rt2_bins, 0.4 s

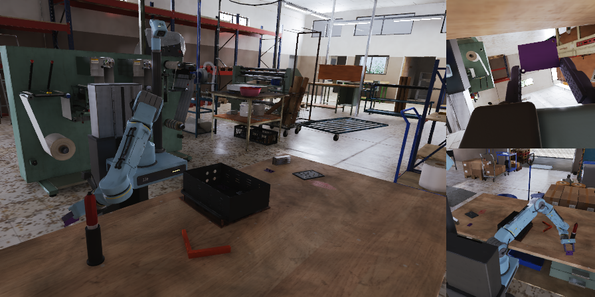R 390 -418 71, -74 -33 -59, 39 -92 2, 54. Base. Camera 1325 -721 559, -66 70 -28, 72 70 4

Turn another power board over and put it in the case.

0 124 127 128 108 174 144 68 128 128 128
